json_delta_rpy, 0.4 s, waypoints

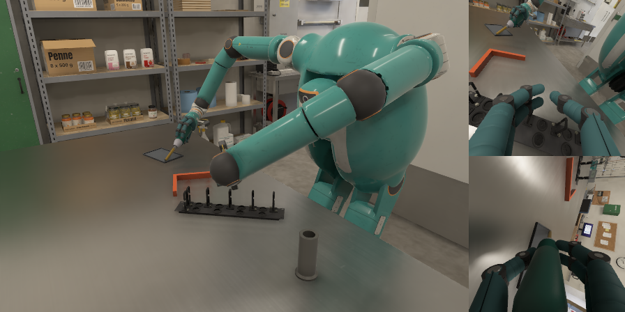R 376 -547 818, 71 54 -44, 24 41 88, 26, tips 0 -23 146, 12 21 146, -12 21 145. L 439 -11 865, -52 -71 -47, -85 47 23, 8, tips 0 13 146, 12 -12 147, -12 -12 147. Base. Camera 889 732 1259, -48 -80 -36, -85 52 -2

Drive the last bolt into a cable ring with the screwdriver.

{"right": {"position": {"x": -1.0, "y": -1.9, "z": 5.2}, "rotation": {"roll": -16.6, "pitch": -10.4, "yaw": 10.7}, "grip": 0.09, "thumb": {"thumb_x": 0.0, "thumb_y": 29.2, "thumb_z": -13.2}, "index": {"index_x": 0.0, "index_y": -19.8, "index_z": -7.0}, "middle": {"middle_x": 0.0, "middle_y": -20.4, "middle_z": -7.4}}, "left": {"position": {"x": -0.2, "y": 0.2, "z": 0.0}, "grip": 0.07, "thumb": {"thumb_x": 0.0, "thumb_y": 0.1, "thumb_z": 0.0}, "index": {"index_x": 0.0, "index_y": -0.1, "index_z": 0.3}, "middle": {"middle_x": 0.0, "middle_y": 0.2, "middle_z": 0.6}}, "base": {"forward": 0.0, "left": 0.1, "turn_left": 0.0}}
